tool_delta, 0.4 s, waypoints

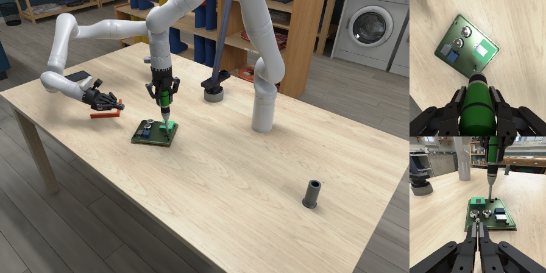R -377 729 1176, 94 27 -19, -20 0 -98, 2. L -160 638 1080, -1 100 1, 88 0 48, 40. Camera 831, 0 61 80, 100 0 0

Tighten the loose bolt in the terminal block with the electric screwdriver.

R500500500500500500498 L500500500500500500490
